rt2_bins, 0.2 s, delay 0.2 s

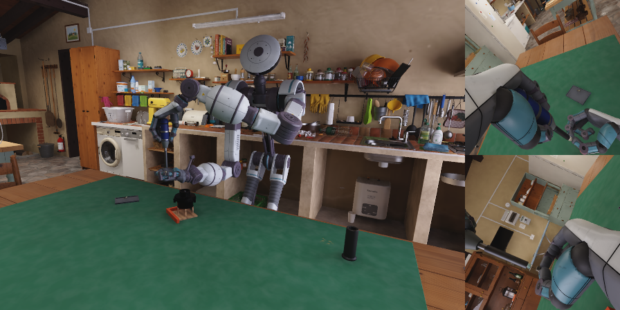R 763 -171 175, 81 56 20, 57 -82 -3, 0, tips 24 50 133, 28 68 135, 9 56 79. L 757 -174 348, 2 -3 -100, -43 90 -4, 27, tips 21 -34 153, 33 -80 154, 9 -82 154. Base. Camera 1669 665 531, -86 -46 -21, -48 88 2

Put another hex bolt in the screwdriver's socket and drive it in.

0 128 128 128 128 128 128 255 128 128 128 128 128 128 128 128 128 128 128 124 128 128 128 230 128 128 128 128 128 128 128 128 128 128 128 128
